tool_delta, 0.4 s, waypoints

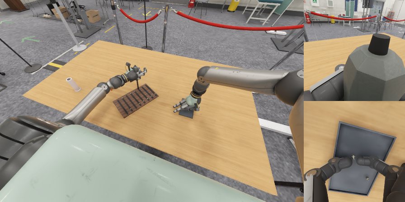R 259 635 364, -5 99 -12, -100 -5 -1, 6, tips 0 -13 129, 23 103 129, 0 11 130, -23 98 133. L -55 473 615, 77 2 64, 64 0 -77, 0, tips 0 4 140, 23 33 49, 0 18 74, -23 33 49. Base. Head 20 55. Camera 640, 0 82 57, 100 0 0

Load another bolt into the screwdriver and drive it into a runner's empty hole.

R500500500500500500501t500500500i500499500m500499500r500505495 L485501501500500500500t500493498i494455472m506471447r506453471 B500500500
